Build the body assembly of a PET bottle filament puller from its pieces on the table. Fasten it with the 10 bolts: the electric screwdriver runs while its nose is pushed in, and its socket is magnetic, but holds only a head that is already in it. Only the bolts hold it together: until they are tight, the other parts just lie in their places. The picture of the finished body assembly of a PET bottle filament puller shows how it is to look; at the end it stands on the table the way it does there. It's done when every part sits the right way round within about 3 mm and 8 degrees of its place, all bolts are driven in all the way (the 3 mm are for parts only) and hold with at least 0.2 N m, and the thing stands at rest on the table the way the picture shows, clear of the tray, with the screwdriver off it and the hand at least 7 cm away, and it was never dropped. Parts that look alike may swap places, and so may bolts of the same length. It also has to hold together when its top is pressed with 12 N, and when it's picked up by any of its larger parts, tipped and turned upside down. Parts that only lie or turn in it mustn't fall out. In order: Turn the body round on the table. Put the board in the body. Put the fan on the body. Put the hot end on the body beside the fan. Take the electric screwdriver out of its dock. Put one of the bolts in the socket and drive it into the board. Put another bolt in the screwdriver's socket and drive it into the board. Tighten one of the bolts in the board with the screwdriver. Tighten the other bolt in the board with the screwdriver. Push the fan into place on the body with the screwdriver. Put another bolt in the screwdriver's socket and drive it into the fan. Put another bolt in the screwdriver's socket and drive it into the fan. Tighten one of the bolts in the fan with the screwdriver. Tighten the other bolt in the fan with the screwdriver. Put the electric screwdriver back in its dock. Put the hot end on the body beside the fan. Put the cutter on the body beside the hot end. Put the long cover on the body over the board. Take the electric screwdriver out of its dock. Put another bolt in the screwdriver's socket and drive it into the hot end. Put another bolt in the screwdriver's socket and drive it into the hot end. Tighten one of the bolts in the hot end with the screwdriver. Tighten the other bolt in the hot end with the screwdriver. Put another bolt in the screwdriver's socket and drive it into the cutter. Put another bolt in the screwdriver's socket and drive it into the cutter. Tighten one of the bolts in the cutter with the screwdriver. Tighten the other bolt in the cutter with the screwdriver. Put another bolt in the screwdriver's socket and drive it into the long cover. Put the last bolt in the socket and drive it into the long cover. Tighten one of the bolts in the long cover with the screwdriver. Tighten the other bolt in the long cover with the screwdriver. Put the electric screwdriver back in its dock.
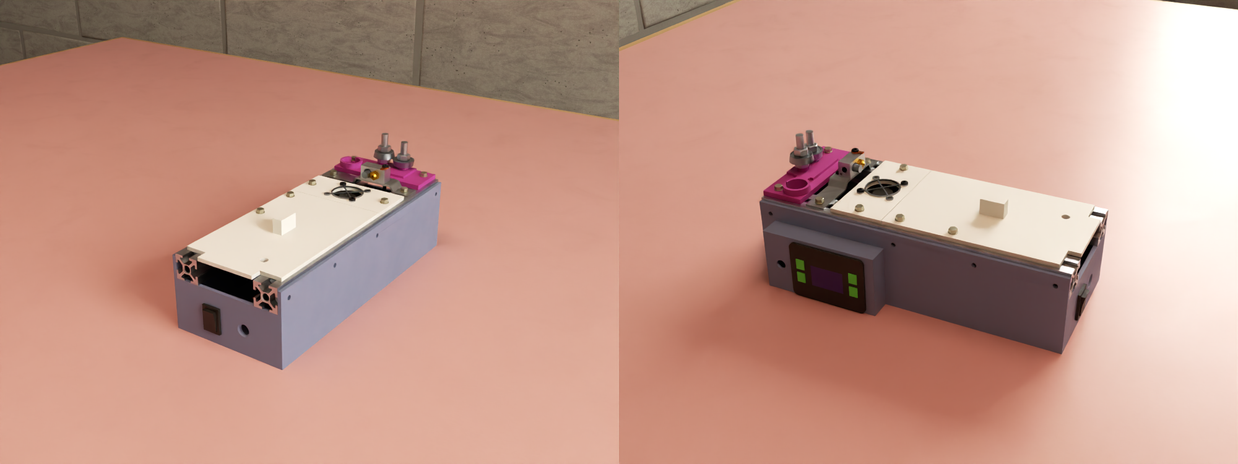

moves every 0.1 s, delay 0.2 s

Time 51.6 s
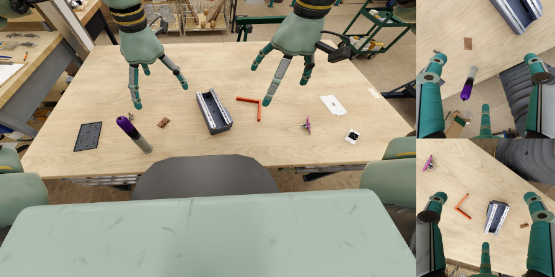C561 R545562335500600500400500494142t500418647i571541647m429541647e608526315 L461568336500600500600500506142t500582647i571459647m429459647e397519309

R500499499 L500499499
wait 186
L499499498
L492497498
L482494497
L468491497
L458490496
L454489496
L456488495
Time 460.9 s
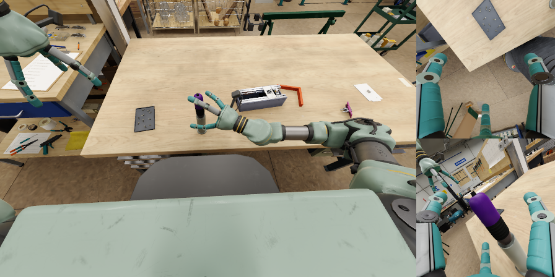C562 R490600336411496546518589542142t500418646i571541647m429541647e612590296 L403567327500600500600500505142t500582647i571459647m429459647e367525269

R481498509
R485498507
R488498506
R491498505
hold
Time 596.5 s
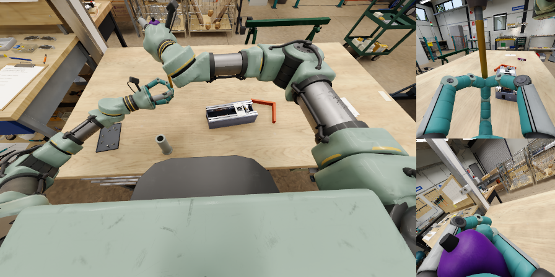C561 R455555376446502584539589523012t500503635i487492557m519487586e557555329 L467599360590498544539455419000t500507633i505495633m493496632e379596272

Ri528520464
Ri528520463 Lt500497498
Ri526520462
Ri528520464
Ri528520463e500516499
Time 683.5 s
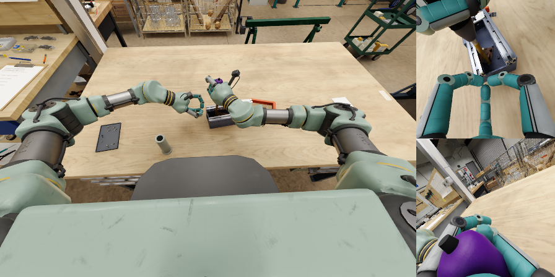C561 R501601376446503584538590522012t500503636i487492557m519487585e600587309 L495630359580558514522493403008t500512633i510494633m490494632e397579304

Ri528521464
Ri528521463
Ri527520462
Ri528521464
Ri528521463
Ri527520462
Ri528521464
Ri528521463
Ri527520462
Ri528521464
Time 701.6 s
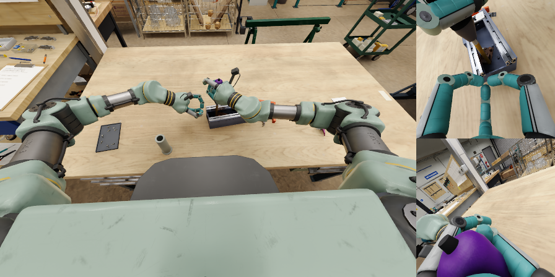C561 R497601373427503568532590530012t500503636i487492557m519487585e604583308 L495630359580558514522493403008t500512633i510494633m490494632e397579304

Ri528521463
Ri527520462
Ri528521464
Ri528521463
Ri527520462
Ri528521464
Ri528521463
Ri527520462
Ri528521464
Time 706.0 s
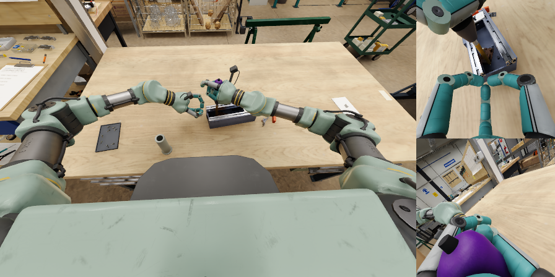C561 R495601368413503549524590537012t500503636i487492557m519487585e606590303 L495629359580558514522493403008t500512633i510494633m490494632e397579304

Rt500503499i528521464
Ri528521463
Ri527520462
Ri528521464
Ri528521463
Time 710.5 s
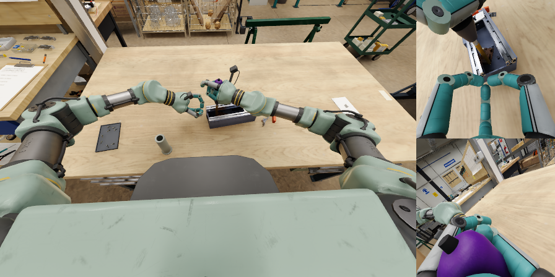C561 R495601368413503549524590537012t500503636i487492557m519487585e606590303 L495629359580558514522493403008t500512633i510494633m490494632e397579304

Ri528521464
Ri528521463
R500498500500501500500i526520462
R500497501500504500500i528521464e499487508
R502497502500508500500i528521463e500476514
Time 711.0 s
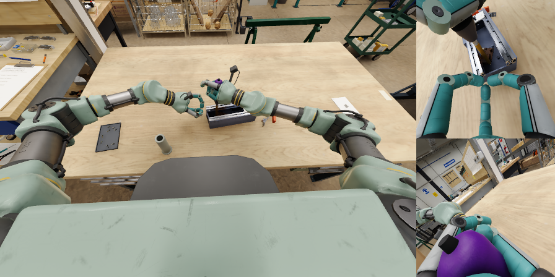C561 R495601368413503549524590537012t500503636i487492557m519487585e606590303 L495629359580558514522493403008t500512633i510494633m490494632e397579304

R503496504500511499500i526520462
R505496505500513499500i528521464
R505495506500514499500i528521463
R505496505500514499500i526520462
R505496505499514499500i528521464
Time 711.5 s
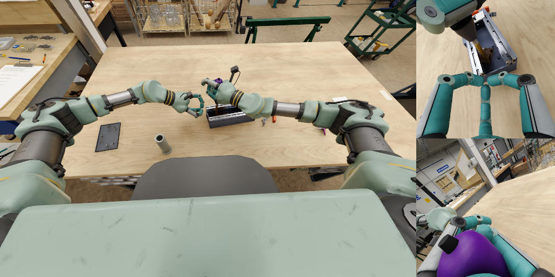C561 R496600371419502559528590534012t500503636i487492557m519487585e606581307 L495629359580558514522493403008t500512633i510494633m490494632e397578304

R505497505499514499500i528521463
R505497504500514499500i526520462
R505498503500514499500i528521464
R506498503500514499500i528521463
R505498503499511499500i526520462
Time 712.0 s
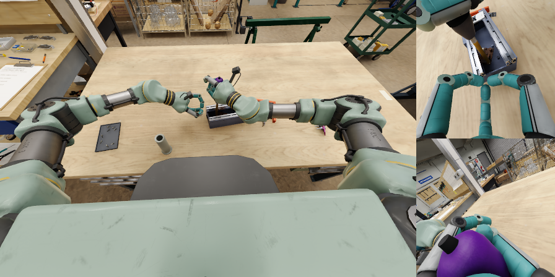C561 R499599374436503577536590527012t500503636i487492557m519487585e602581310 L495629359580558514522493403008t500512633i510494633m490494632e397578304

Ri528521464
R502497500500503500500i528521463
Ri526520462
Ri528521464
R500498499499500499500i528521463
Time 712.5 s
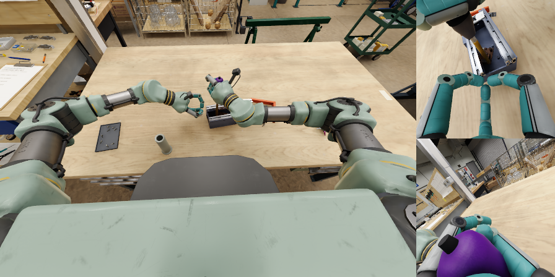C561 R501599376446503584539590522012t500503636i487492557m519487585e600583310 L495629359580558514522493403008t500512633i510494633m490494632e397578304

Ri526520462
Ri528521464
Ri528521463
Ri526520462
Ri528521464
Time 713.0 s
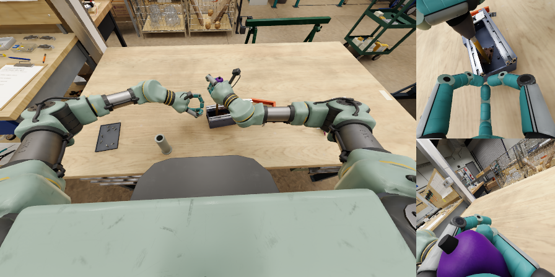C561 R501599376446503584539590522012t500503636i487492557m519487585e600583310 L495629359580558514522493403008t500512633i510494633m490494632e397578304

Ri528521463
Ri526520462
Ri528521464
Ri528521463
Ri526520462
Ri528521464
Ri528521463
Ri526520462
Ri528521464
Ri528521463
Ri526520462
Ri528521464
Ri528521463
Ri526520462
Ri528521464
Ri528521463
Ri526520462
Ri528521464
Ri528521463
Ri526520462
Ri528521464
Ri528521463
Ri526520462
Ri528521464
Ri528521463
Ri526520462
Ri528521464
Ri528521463
Ri526520462
Ri528521464
Ri528521463
Ri526520462
Ri528521464
Ri528521463
Ri526520462
Ri528521464
Ri528521463
Ri526520462
Ri528521464
Ri528521463
Ri526520462
Ri528521464
Ri528521463
Ri526520462
Ri528521464
Ri528521463
Ri526520462
Ri528521464
R500498498i528521463
Ri526520462
R500498497i528521464
R500499497i528521463
R501499496i526520462
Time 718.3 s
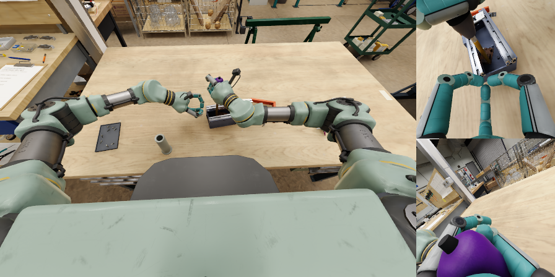C561 R501599375446503584539590522012t500503636i487492557m519487585e600583310 L495629359580558514522493403008t500512633i510494633m490494632e397578304

Ri528521464
R501498497i528521463
R500498497i526520462
R501498496i528521464
Ri528521463
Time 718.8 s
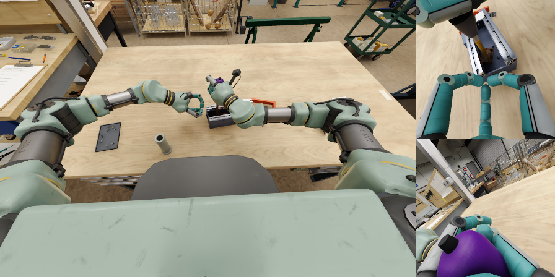C561 R501599374446503584539590522012t500503636i487492557m519487585e600583310 L495629359580558514522493403008t500512633i510494633m490494632e397578304

R501498497i526520462
R500498497i528521464
Ri528521463
Ri526520462
R500498498i528521464
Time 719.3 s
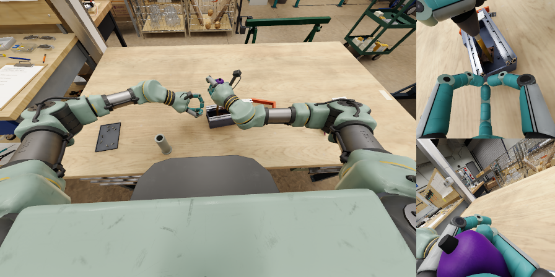C561 R501599373446503584539590522012t500503636i487492557m519487585e601583310 L495629359580558514522493403008t500512633i510494633m490494632e397578304

Ri528521463
Ri526520462
Ri528521464
Ri528521463
Ri526520462
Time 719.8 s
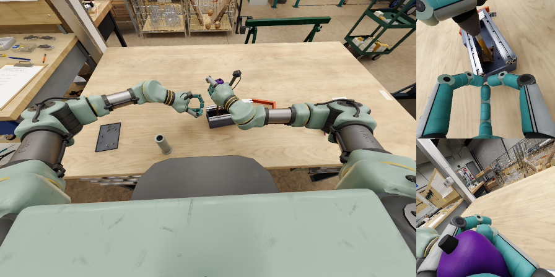C561 R501599373446503584539590522012t500503636i487492557m519487585e601584310 L495629359580558514522493403008t500512633i510494633m490494632e397578304

Ri528521464
Ri528521463
Ri526520462
Ri528521464
Ri528521463
Ri526520462
Ri528521464
Ri528521463
Ri526520462
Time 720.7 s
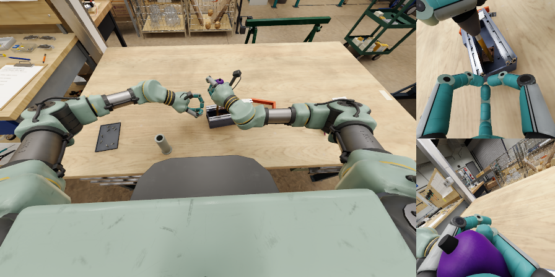C561 R501599373446503584539590522012t500503636i487492557m519487585e601583310 L495629359580558514522493403008t500512633i510494633m490494632e397578304

Ri528521464
Ri528521463
Ri526520462
Ri528521464
Ri528521463
Ri526520462
Ri528521464
Ri528521463
Ri526520462
Ri528521464
Ri528521463
Ri526520462
Ri528521464
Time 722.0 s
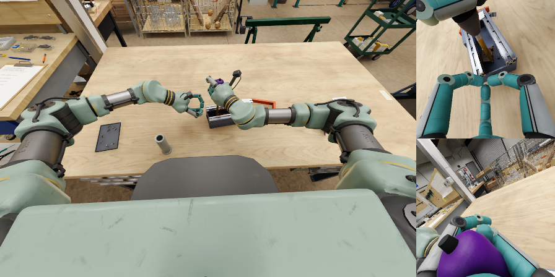C561 R501599373446503584539590522012t500503636i487492557m519487585e601583310 L495629359580558514522493403008t500512633i510494633m490494632e397578304

hold
Ri526520462
Ri528521464
hold
Ri526520462
Ri528521464
hold
Rt500502499i526520462
Ri528521464
hold
Ri526520462
Ri528521464
Rt500503498
Ri526520462
Ri528521464
hold
Ri526520462
Ri528521464
Rt500503499
Ri526520462
Ri528521464
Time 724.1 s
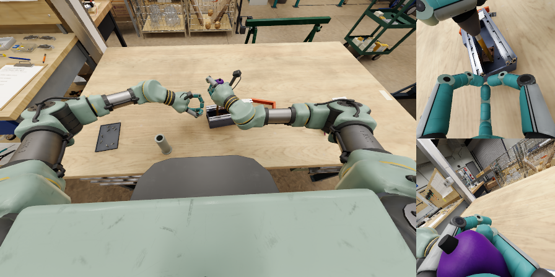C561 R501599373446503584539590522012t500503635i487492557m519487585e601583310 L495629359580558514522493403008t500512633i510494633m490494632e397578304

hold
Ri526520462
Ri528521464
hold
Ri526520462
Ri528521464
hold
Ri526520462
Ri528521464
hold
Ri526520462
Ri528521464
hold
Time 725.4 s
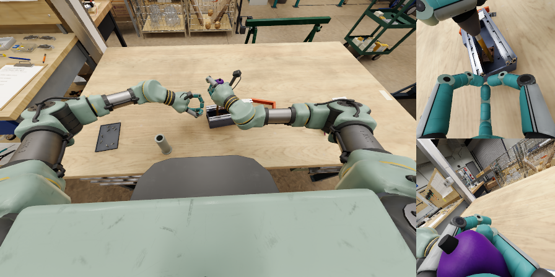C561 R501599373446503584539590522012t500503636i487492557m519487585e601583310 L495629359580558514522493403008t500512633i510494633m490494632e397578304

Ri526520462
Ri528521464
hold
Ri526520462
Ri528521464
R500499501498500500500
R500500504497500500500i526520462
R500500506496500500500i528521464
R501501506495500500500
R501501505495500500500i526520462
R501501505496500500500i528521464
R500501505496500500500
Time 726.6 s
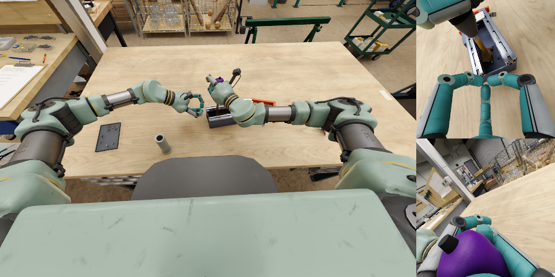C561 R501600375446506584538591518012t500503636i487492557m519487585e600582311 L495629359580558514522493403008t500512633i510494633m490494632e397578304

R500501505496500500500i526520462
R500502505495500500500i528521464
R500502505496500500500
R500501504496500500500i526521462
R501500503i528521464
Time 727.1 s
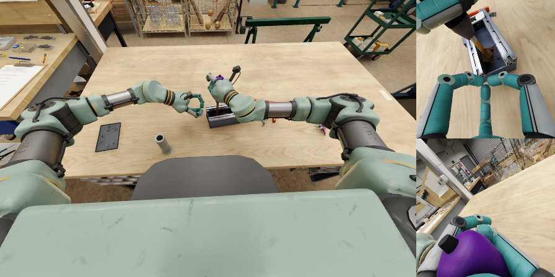C561 R502601378446512583538592512012t500503636i487492557m519487585e600580312 L495629359580558514522493403008t500512633i510494633m490494632e397578304

R501500502
Ri526521462
R500499500500500500500i528521464
hold
R500498499i526520462
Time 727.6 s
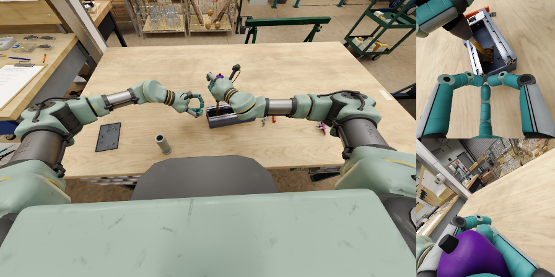C561 R502602380446515583538592508012t500503636i487492557m519487585e600578313 L495629359580558514522493403008t500512633i510494633m490494632e397578304

Ri528521464
hold
Ri526520462
Ri528521464
hold
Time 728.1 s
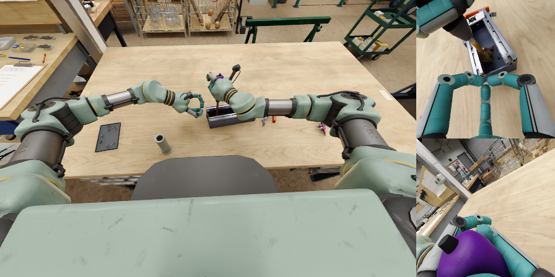C561 R502602380446515583538592508012t500503636i487492557m519487585e600579312 L495629359580558514522493403008t500512633i510494633m490494632e397578304

Ri526520462
Ri528521464
hold
Ri526520462
Ri528521464
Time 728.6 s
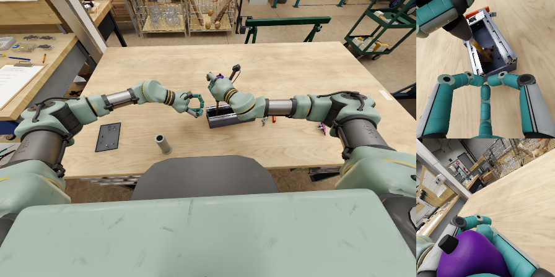C561 R502602380446515583538592508012t500503636i487492557m519487585e600579312 L495629359580558514522493403008t500512633i510494633m490494632e397578304

hold
Ri526520462
Rt500503499i528521464
hold
Ri526520462
Rt500503498i528521464
hold
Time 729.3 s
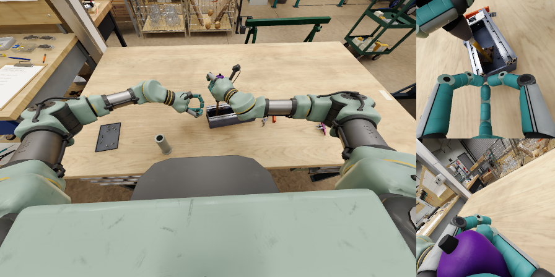C561 R502602380446515583538592508012t500503636i487492557m519487585e600579312 L495629359580558514522493403008t500512633i510494633m490494632e397578304

Ri526520462
Ri528521464
Rt500502499
Ri526520462
Ri528521464
hold
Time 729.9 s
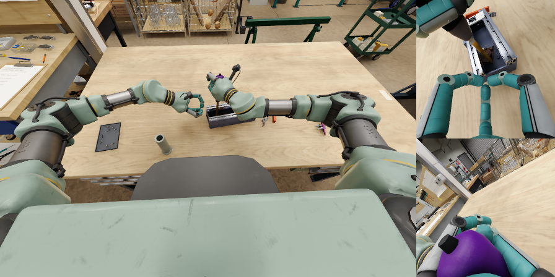C561 R502602380446515583538592508012t500503636i487492557m519487585e600579312 L495629359580558514522493403008t500512633i510494633m490494632e397578304

Ri526520462
Ri528521464
hold
Ri526520462
Ri528521464
hold
Ri526520462
Ri528521464
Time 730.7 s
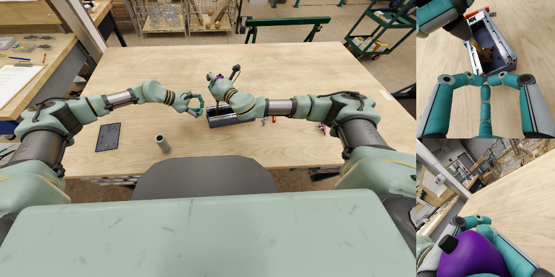C561 R502602380446515583538592508012t500503636i487492557m519487585e600579312 L495629359580558514522493403008t500512633i510494633m490494632e397578304

Rt500503498
Ri526520462
Ri528521464
hold
Ri526520462
Ri528521464
hold
Rt500503499i526520462
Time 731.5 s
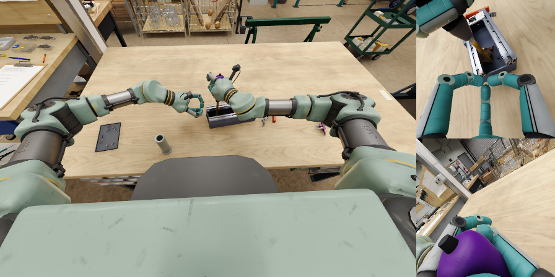C561 R502602380446515583538592508012t500503635i487492557m519487585e600579312 L495629359580558514522493403008t500512633i510494633m490494632e397578304

Ri528521464
hold
Ri526520462
Ri528521464
hold
Ri526520462
Ri528521464
hold
Ri526520462
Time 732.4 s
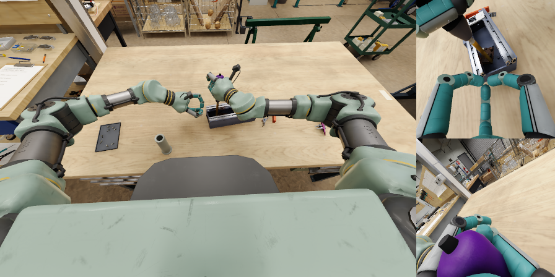C561 R502602380446515583538592508012t500503636i487492557m519487585e600579312 L495629359580558514522493403008t500512633i510494633m490494632e397578304

Ri528521464
hold
Ri526520462
Ri528521464
hold
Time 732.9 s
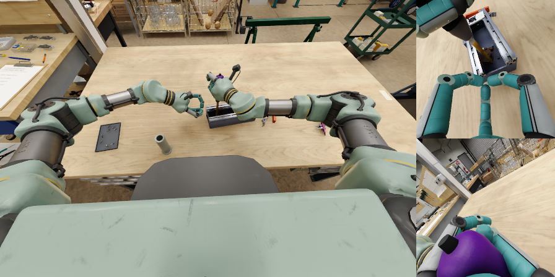C561 R502602380446515583538592508012t500503636i487492557m519487585e600579312 L495629359580558514522493403008t500512633i510494633m490494632e397578304

Ri526520462
Ri528521464
hold
Ri526520462
Ri528521464
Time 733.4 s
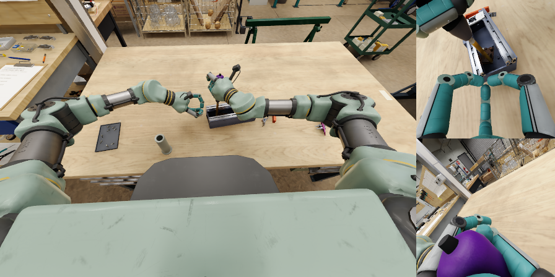C561 R502602380446515583538592508012t500503636i487492557m519487585e600579312 L495629359580558514522493403008t500512633i510494633m490494632e397578304

hold
Ri526520462
Ri528521464
hold
Ri526520462
Ri528521464
R498496498500500498500
R496494496501500497500i526520462
R496492495502499497500i528521464
R500491495504499498500
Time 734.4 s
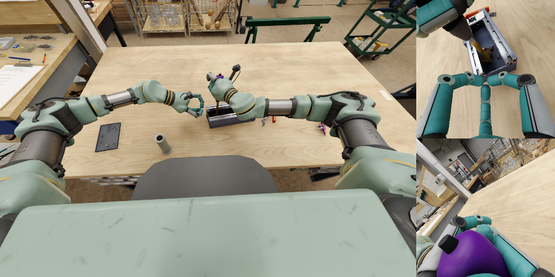C561 R502602380446515583538592508012t500503636i487492557m519487585e600579312 L495629359580558514522493403008t500512633i510494633m490494632e397578304

R505491496505500499500i526520462e503499498
R509493496506500500500i528521464
R510494496506500501500t500503499
R511494497506500501500i526520462
R510494497506500501500i528521464
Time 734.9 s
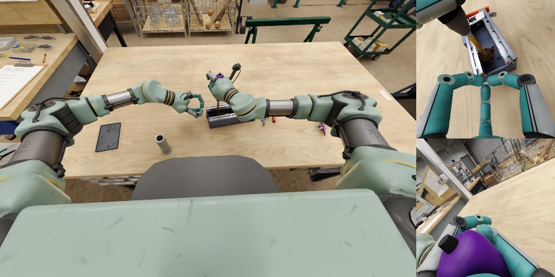C561 R502599378446510583540590515012t500503636i487492557m519487585e601578312 L495629359580558514522493403008t500512633i510494633m490494632e397578304

R510495496507500501500t500503498
R508499495507500501500i526520462
R507501493506500501500i528521464
R504501494505500501500
Rt500502499i526520462
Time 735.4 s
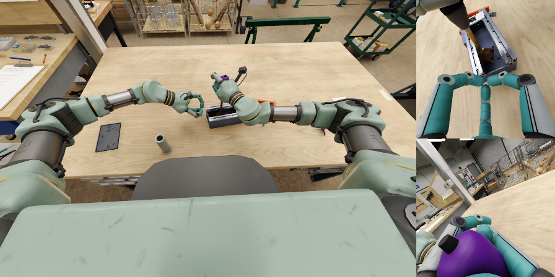C561 R507597377446500584538589525012t500503636i487492557m519487585e605582308 L495629359580558514522493403008t500512633i510494633m490494632e397579304

Ri528521464
hold
Ri526520462
Ri528521464
hold
Ri526520462
Ri528521464
hold
Ri526520462
Ri528521464
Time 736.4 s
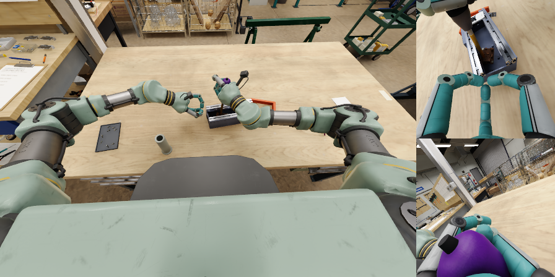C561 R508598376446495584537588529012t500503636i487492557m519487585e605585306 L495629359580558514522493403008t500512633i510494633m490494632e397579304

hold
Ri526520462
R500498499499500499500i528521464
hold
Rt500503498i526520462
Ri528521464
hold
Ri526520462
Ri528521464
hold
Ri526520462
Rt500503499i528521464
hold
Ri526520462
Ri528521464
hold
Ri526520462
Ri528521464
hold
Ri526520462
Ri528521464
hold
Ri526520462
Ri528521464
hold
Ri526521462
Ri528521464
hold
Ri526520462
Ri528521464
hold
Ri526520462
Ri528521464
hold
Ri526520462
Rt500503499i528521464
hold
Ri526520462
Rt500503498i528521464
hold
Ri526521462
Ri528521464
Rt500502499
Ri526520462
Ri528521464
hold
Ri526520462
Ri528521464
hold
Ri526520462
Ri528521464
hold
Ri526520462
Ri528521464
hold
Ri526520462
Ri528521464
hold
R501499500i526520462
R501500500499500499500t500503498i528521464
hold
R500500499i526520462
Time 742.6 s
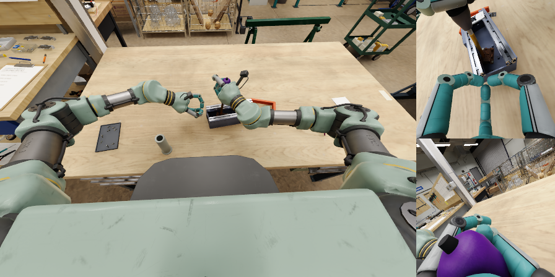C561 R508598376446496584537588529012t500503636i487492557m519487585e605585306 L495629359580558514522493403008t500512633i510494633m490494632e397579304

R500500499i528521464
R500501498499500500500
Ri526520462
R500500499i528521464
hold
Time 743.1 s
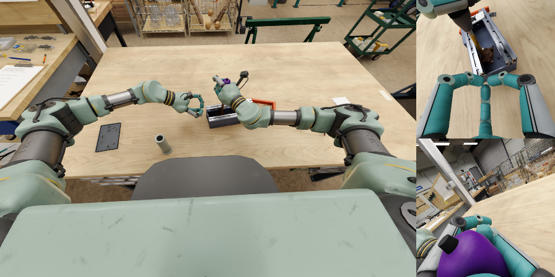C561 R508599376446496584538588528012t500503635i487492557m519487585e605585306 L495629359580558514522493403008t500512633i510494633m490494632e397579304

Ri526520462
R500499499t500503499i528521464
hold
R500500499i526521462
Ri528521464
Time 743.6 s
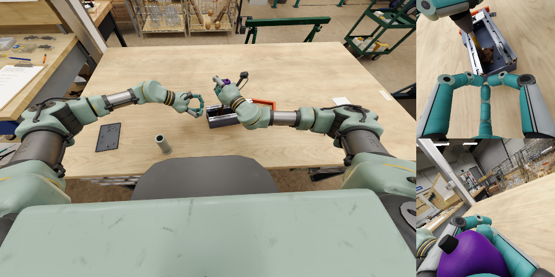C561 R508600376446497584537589528012t500503635i487492557m519487585e605585306 L495629359580558514522493403008t500512633i510494633m490494632e397579304

hold
Ri526520462
Ri528521464
hold
Ri526520462
Ri528521464
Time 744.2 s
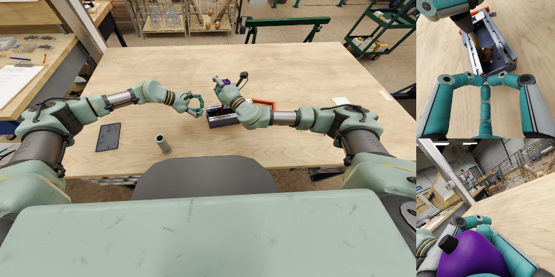C561 R508600376446497584537589527012t500503636i487492557m519487585e605585306 L495629359580558514522493403008t500512633i510494633m490494632e397579304

hold
Ri526520462
Ri528521464
hold
Ri526520462
Ri528521464
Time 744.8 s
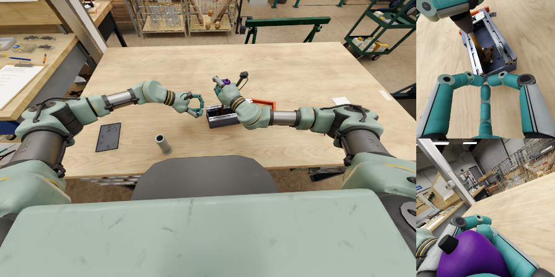C561 R508600376446497584538589527012t500503636i487492557m519487585e605585306 L495629359580558514522493403008t500512633i510494633m490494632e397579304

hold
Ri526520462
Ri528521464
hold
Ri526520462
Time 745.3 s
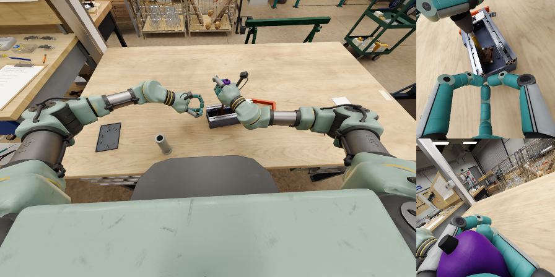C561 R508600376446497584538589527012t500503636i487492557m519487585e605585306 L495629359580558514522493403008t500512633i510494633m490494632e397579304

Ri528521464
hold
Ri526520462
Ri528521464
hold
Rt500503499i526520462
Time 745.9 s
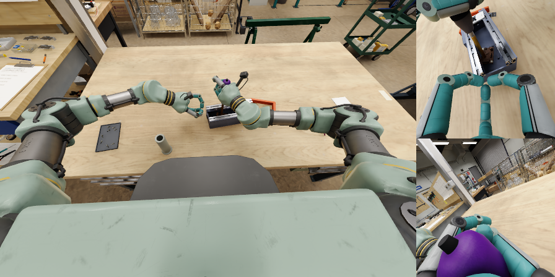C561 R508600376446497584538589527012t500503636i487492557m519487585e605585306 L495629359580558514522493403008t500512633i510494633m490494632e397579304

Ri528521464
hold
Rt500503498i526520462
Ri528521464
hold
